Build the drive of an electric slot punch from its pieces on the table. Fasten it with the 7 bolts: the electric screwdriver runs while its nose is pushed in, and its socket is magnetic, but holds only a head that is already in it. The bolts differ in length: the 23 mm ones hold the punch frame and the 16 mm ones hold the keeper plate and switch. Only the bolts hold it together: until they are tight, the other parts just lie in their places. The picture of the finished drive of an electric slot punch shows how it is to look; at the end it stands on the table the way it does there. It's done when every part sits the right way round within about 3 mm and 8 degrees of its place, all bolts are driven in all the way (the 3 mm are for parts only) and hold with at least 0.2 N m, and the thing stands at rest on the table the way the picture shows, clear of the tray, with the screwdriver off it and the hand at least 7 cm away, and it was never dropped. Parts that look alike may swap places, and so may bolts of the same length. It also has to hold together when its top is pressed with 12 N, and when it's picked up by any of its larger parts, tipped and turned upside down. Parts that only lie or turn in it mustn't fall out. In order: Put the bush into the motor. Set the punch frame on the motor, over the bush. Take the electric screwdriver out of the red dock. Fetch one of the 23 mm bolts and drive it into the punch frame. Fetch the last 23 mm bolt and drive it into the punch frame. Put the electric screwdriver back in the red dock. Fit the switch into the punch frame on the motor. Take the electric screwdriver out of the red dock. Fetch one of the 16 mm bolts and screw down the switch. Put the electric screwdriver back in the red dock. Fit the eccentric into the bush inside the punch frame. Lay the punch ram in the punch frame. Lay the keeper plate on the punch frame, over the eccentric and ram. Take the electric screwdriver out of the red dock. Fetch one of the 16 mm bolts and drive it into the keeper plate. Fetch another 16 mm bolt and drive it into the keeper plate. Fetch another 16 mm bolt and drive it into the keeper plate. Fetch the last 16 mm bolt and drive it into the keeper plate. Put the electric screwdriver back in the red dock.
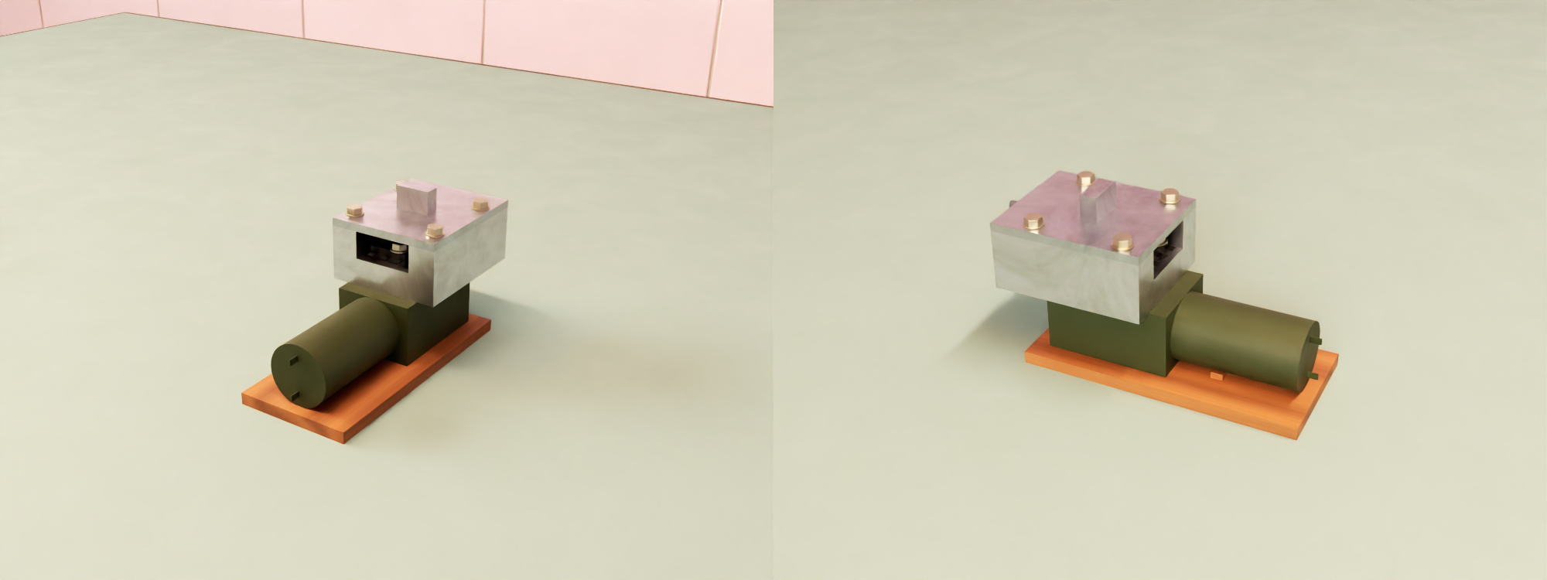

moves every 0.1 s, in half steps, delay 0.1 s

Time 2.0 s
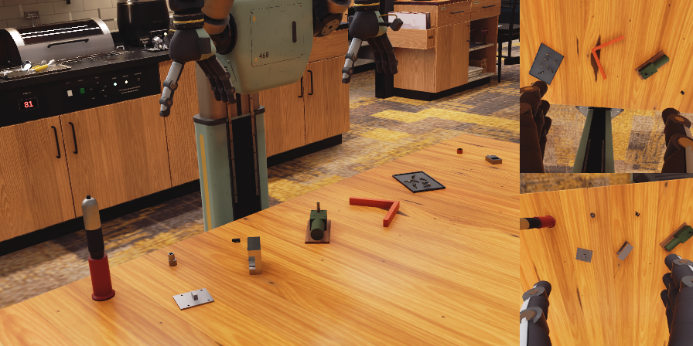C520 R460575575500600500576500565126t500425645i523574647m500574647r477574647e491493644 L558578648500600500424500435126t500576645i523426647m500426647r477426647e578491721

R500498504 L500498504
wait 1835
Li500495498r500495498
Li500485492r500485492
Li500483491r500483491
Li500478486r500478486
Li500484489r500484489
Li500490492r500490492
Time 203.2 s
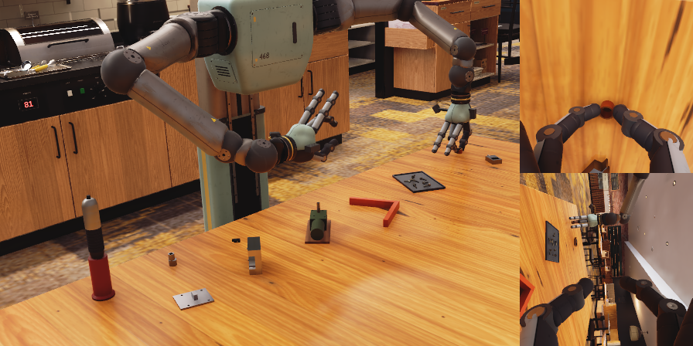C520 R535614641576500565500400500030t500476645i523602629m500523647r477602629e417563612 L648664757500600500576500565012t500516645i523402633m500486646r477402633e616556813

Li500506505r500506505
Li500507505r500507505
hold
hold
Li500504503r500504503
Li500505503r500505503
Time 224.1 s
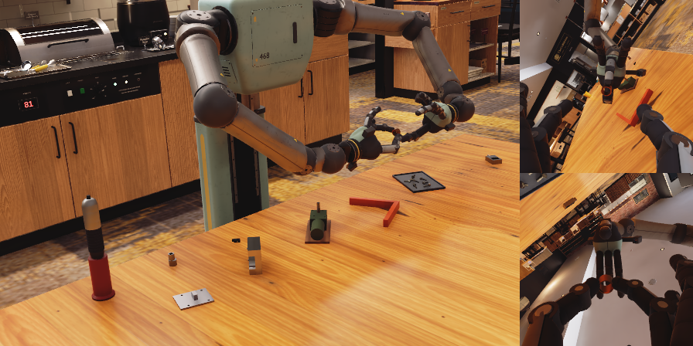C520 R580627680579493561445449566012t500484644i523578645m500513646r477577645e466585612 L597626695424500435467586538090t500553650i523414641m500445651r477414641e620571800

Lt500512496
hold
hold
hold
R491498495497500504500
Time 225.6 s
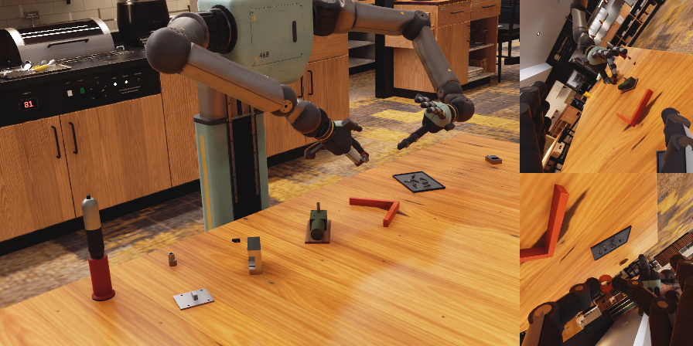C520 R553634656561563548482452586012t500484644i523578645m500513646r477577645e444550606 L597626694424500435467586538126t500575645i523426646m500426646r477426646e620570800

R428516430467506556500
R429516432466506554500
R431518436465508552500e569440513
R438520441465508548500e571464510 L498498501
R448522447471508541500
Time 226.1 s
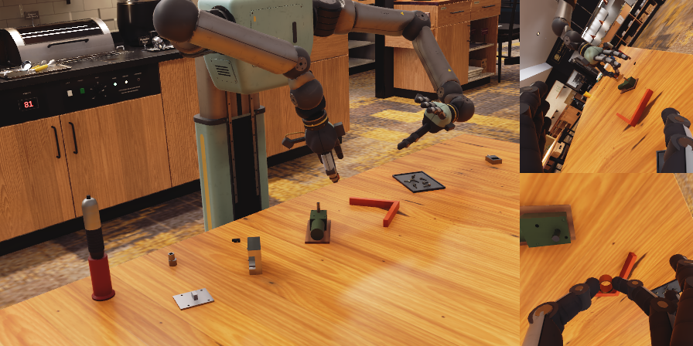C520 R533639636522595520506478597012t500484644i523578645m500513646r477578645e452534608 L597626694424500435467586538126t500575645i523426646m500426646r477426646e620571800

R460528464481506529500
R478532482488502517500
R490526494
R495516498
R496508502
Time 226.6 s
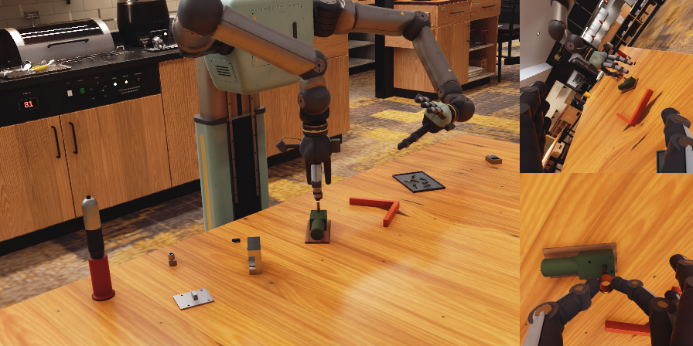C520 R524646627501600503513496599012t500484644i523578645m500513646r477578645e463534608 L597626694424500435467586538126t500575645i523426646m500426646r477426646e620571800

hold
R498500501
hold
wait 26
R496500502498500501500
R496502502
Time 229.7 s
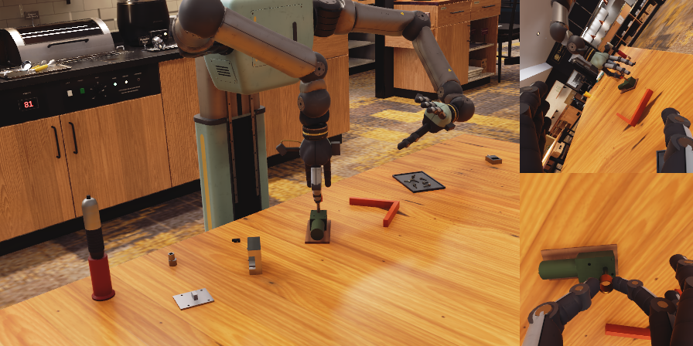C520 R524648627501600503513497599012t500484644i523578645m500513646r477578645e463535608 L597626694424500435467586538126t500575645i523426646m500426646r477426646e620571800

R496502502
hold
R498504501
R498508501
R498508501
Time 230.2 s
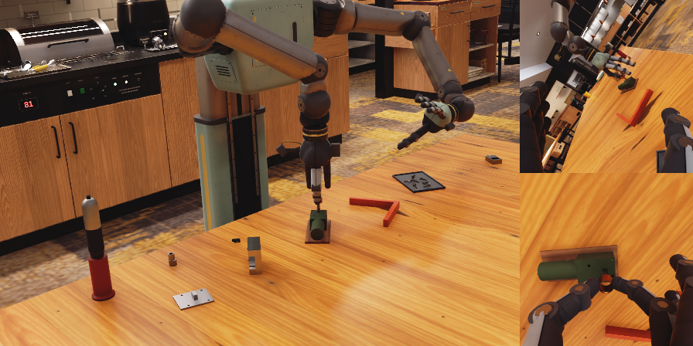C520 R524649627500600503513497599012t500484644i523578645m500513646r477578645e464535608 L597626694424500435467586538126t500575645i523426646m500426646r477426646e620571800

R496508502
R496508502
R498508501
R497508499e503516496
R497510499
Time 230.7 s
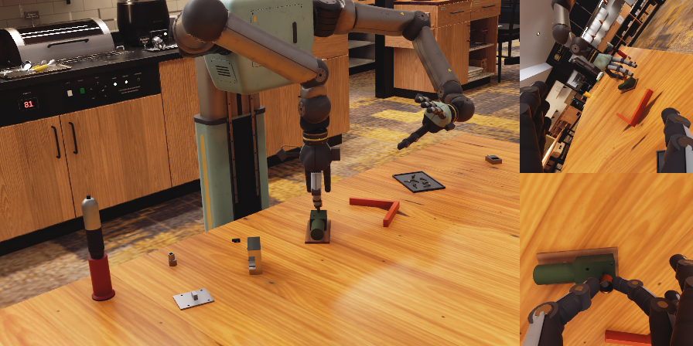C520 R524651627500600503513497599012t500484644i523578645m500513646r477578645e465537608 L597626694424500435467586538126t500575645i523426646m500426646r477426646e620571800

R497510499e498522496
R498508501
R497506504e501516497
R499506503
R497508499
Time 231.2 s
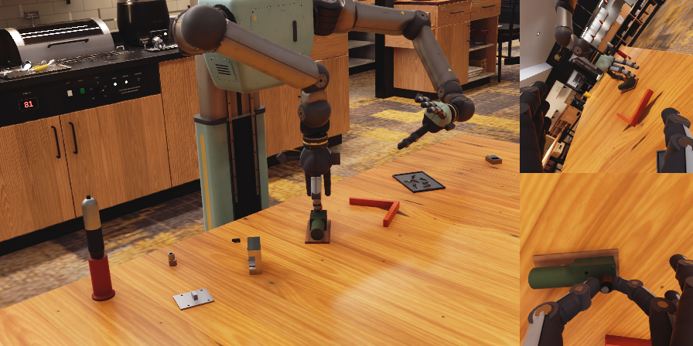C520 R524654627500600503513497599012t500484644i523578645m500513646r477578645e464541607 L597626694424500435467586538126t500575645i523426646m500426646r477426646e620570800

R496508500
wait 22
Rm500478490
hold
hold
hold
hold
hold
hold
hold
hold
hold
Rt500514494m500480491
Rt500506498m500490497
Rt500499500m500500501
Rm500501500
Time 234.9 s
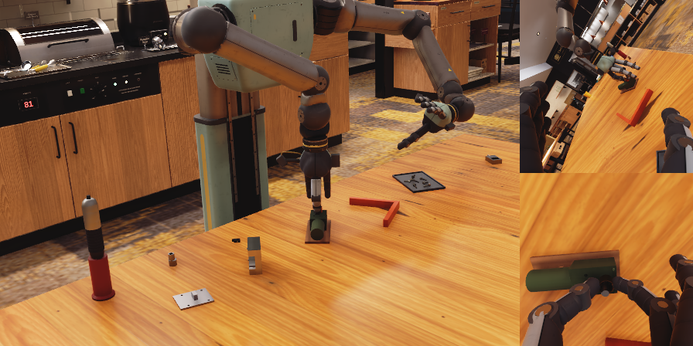C520 R523655627500600503513497599013t500484644i523578645m500514647r477578645e464542607 L597626694424500435467586538126t500575645i523426646m500426646r477426646e620570800

Rt500499500
Rm500500499
Rt500498500i500502499m500502499r500502499
R498500501t500495500i500506497m500506500r500506497
Rt500494500i500515492m500506500r500512494
Ri500517490m500504500r500518490
Ri500515490m500501500
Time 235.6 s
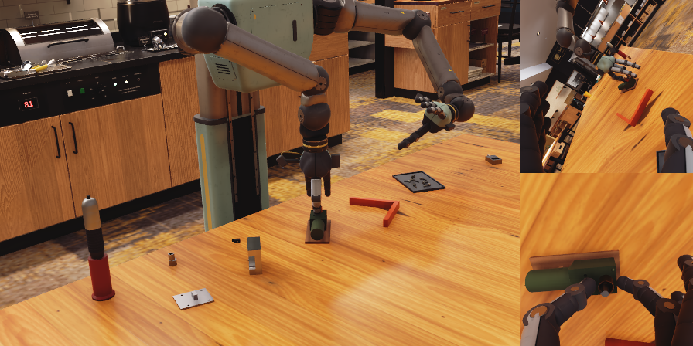C520 R523655627500600503513497599025t500478645i523588640m500521647r477586641e464543607 L597626694424500435467586538126t500575645i523426646m500426646r477426646e620570800

Rt500498500i500510492r500511492
Ri500507495r500506495
R497498499r500504496
R497494499t500499501i500502498r500503497
R497484499t500500501r500503497
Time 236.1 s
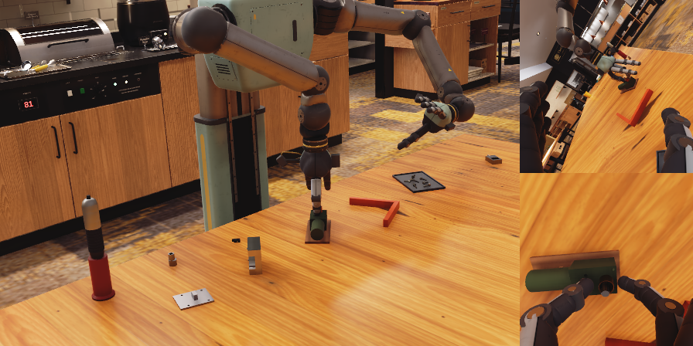C520 R523655627500600503513497599028t500476645i523602630m500521646r477600632e464543607 L597626694424500435467586538126t500575645i523426646m500426646r477426646e620570800

R498476501t500501500r500503498
R498472501t500502500
R498470501r500502498
R498476501
R498486501r500501499
